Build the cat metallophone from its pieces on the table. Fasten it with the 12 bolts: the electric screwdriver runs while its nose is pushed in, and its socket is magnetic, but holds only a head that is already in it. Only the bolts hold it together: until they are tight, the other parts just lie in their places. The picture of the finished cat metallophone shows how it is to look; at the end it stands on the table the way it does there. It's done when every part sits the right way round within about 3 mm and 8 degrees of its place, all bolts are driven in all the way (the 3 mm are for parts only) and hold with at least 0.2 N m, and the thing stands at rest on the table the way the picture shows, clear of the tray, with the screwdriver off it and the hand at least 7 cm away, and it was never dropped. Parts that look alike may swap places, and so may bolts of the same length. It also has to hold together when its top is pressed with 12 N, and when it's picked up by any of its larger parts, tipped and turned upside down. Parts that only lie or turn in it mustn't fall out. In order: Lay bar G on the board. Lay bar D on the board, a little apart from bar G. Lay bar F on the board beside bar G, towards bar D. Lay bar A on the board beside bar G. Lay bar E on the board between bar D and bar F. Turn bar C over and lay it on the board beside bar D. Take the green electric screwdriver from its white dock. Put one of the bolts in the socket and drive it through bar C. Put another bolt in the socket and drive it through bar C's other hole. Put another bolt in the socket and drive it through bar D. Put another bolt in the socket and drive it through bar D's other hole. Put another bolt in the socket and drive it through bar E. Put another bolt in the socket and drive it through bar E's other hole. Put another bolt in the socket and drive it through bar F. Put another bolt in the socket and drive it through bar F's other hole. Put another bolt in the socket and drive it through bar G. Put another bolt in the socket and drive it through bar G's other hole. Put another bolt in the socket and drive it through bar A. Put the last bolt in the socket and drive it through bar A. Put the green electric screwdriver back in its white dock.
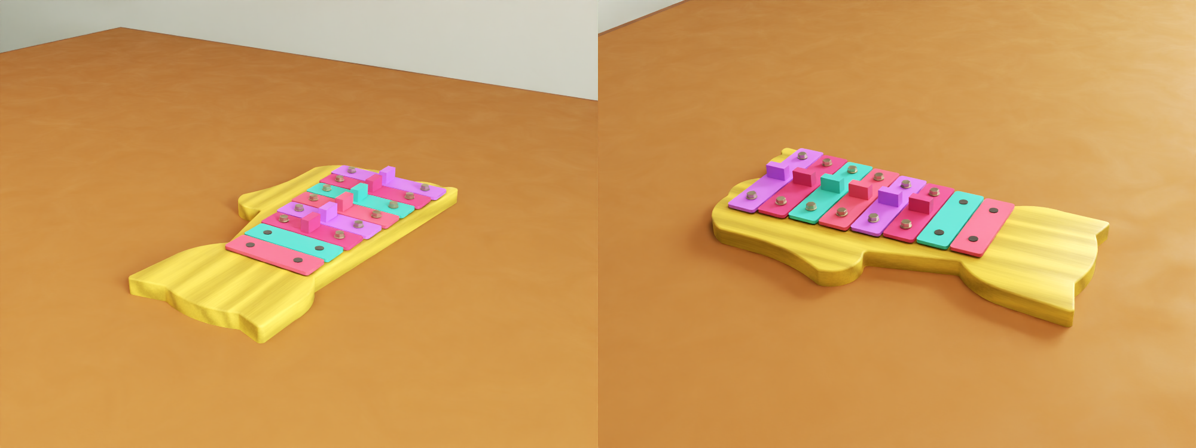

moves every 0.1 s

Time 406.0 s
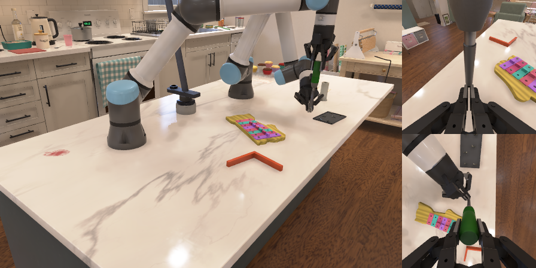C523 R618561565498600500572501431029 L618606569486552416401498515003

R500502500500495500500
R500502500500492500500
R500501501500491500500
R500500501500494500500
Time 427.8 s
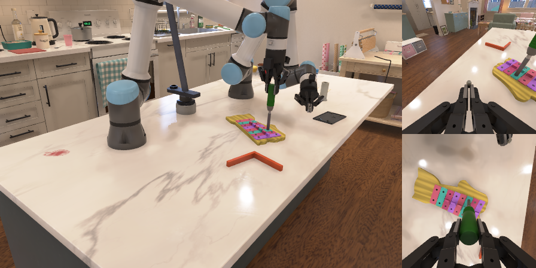C523 R571581552500600500572500430029 L618606569482543411402500520003

R500482500
R501475500
R506466502
R512459505
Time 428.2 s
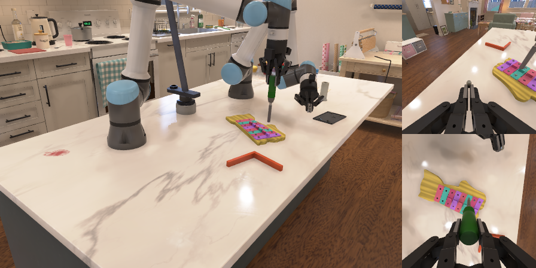C523 R572571552500600500572500430029 L618606569482543411402500520003

R525461508
R538469511
R546479512
R549484513
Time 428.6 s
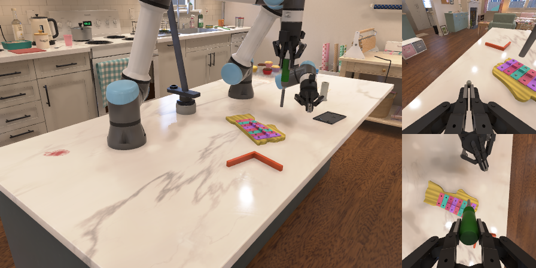C523 R584558556499600500572500430029 L618606569482543412402500520003

R550488513
R548489514
R547492514
R545496513
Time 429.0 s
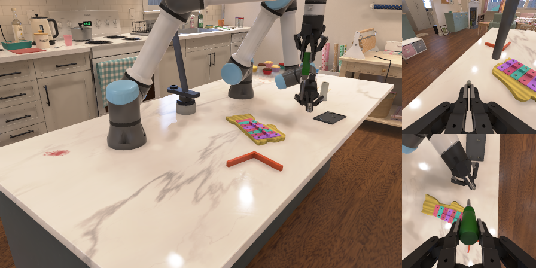C523 R608551563499600500572500430029 L618606569482543412402500520003

R532508509
R515518504
R506518501
R502512501
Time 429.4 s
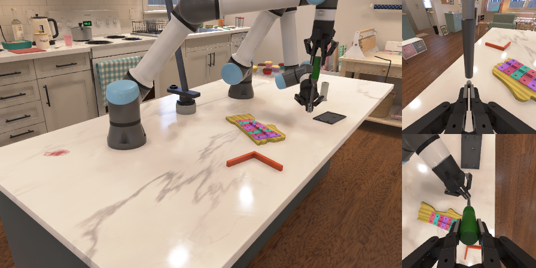C523 R617556566499600500572501430029 L618606569482543411402500520003

R500505501
L500499500
hold
hold
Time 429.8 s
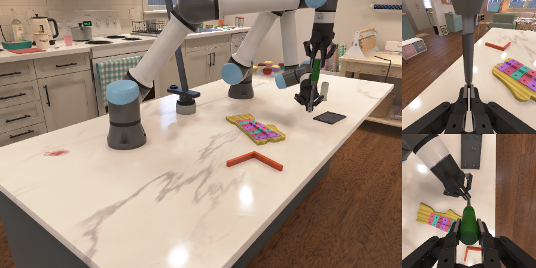C523 R617559566500600500572500430029 L618606569482543411402500520003

hold
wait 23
R500501499500498500500
R500503498500496500500
R499503498
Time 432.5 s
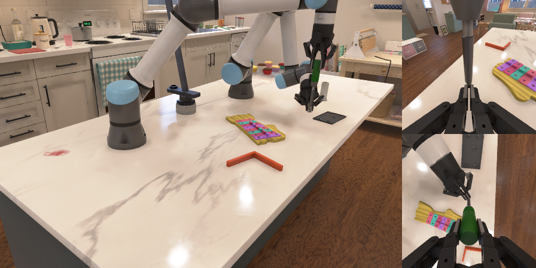C523 R617560565499600500574500433029 L618606569482543411402500520003

R499503499
R500502501
R500502502
hold
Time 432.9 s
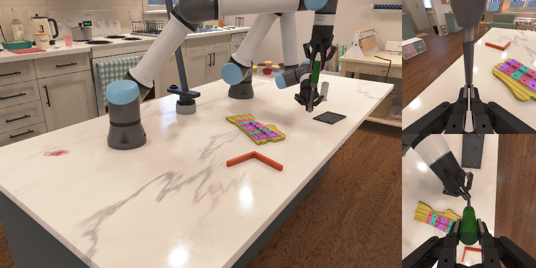C523 R617561565499600500574500433029 L618606569482543411402500520003

R500501500
R500500499
hold
R500500500
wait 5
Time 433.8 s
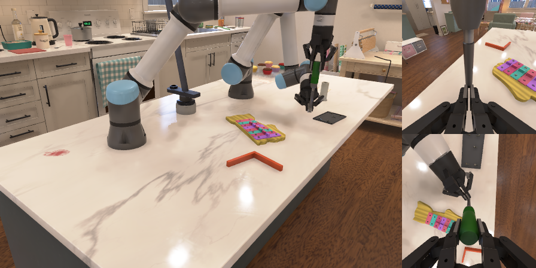C523 R617561565500600500574500433029 L618606569482543411402500520003

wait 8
L500500500500500500514
L500500500500500500506
hold
hold
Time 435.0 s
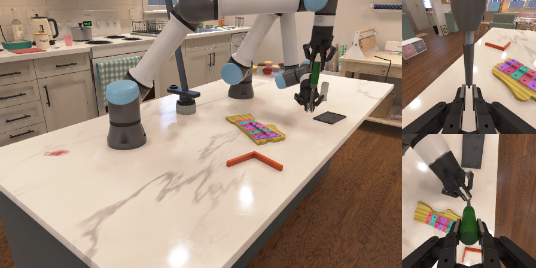C523 R617562565499600500574500433029 L618606569482543412402500520012

hold
hold
hold
L501498504
L502494511
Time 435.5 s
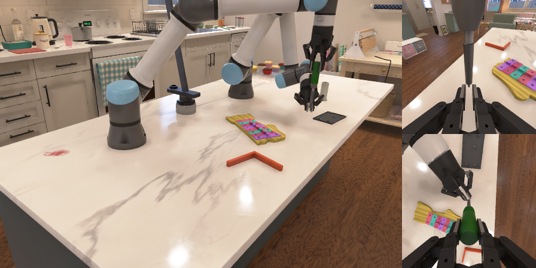C523 R617561565500600500574500433029 L618606570482543411402500520012

R500494500 L506493517501504497500
R499488500 L510494519502508493500
R488487499 L511496517503511490500
R475492496 L510499512504513489500
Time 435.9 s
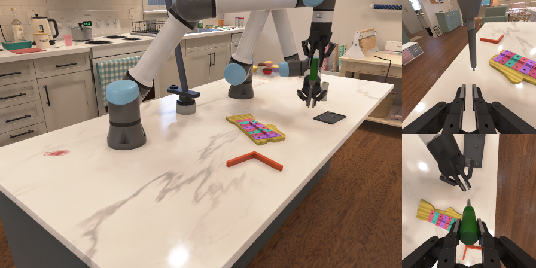C523 R614558565500600500574500433029 L622603578476547415406510533012

R464497493 L509501509505513488500
R455504491 L510501508505514487500
R452505490 L510501507505514488500
R452505489 L510501507505513488500
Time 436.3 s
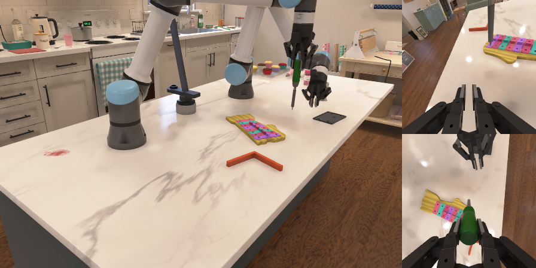C523 R597559561500600500574500433029 L626604581469555423416522550012

R453505489 L510502508504513488500
R452506489 L510502507504514487500
R452506490 L510502507504513487500
R453507490 L510502507504513488500
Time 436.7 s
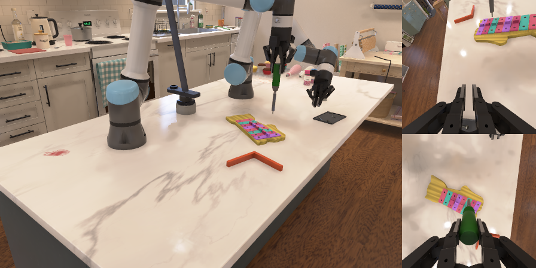C523 R573563556500600500574500433029 L631605585466567434436535568012

R452507490 L511502508505513488500
R453508491 L511502508505513488500
R462515493 L510502507504513488500
R474525496 L510502506504514488500
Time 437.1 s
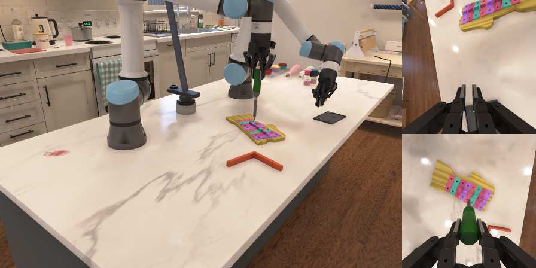C523 R555569552500600500574500433029 L635606588466577445458540582012

R486526498 L511502506504514488500
R495519499 L511502507504513488500
R499512500 L511502508503513487500
R501507500 L511502508503513487500
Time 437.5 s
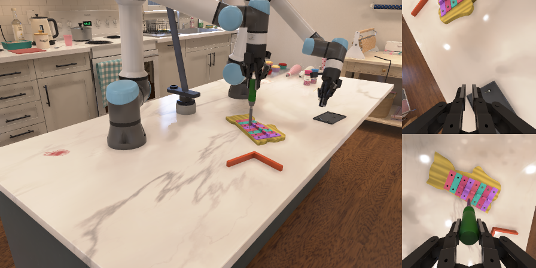C523 R553577552499600500574500433029 L640607591471585456484541590012

R501503500 L511502507504513488500
L511502507504513488500
L510502507504513488500
L511501507504513488500
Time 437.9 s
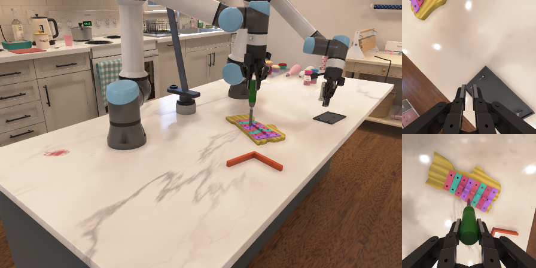C523 R553578552500600500574500433029 L644608594478591465506538592012

L511501508504513488500
L511502508504514487500
L510502507504513488500
L510502506503513488503
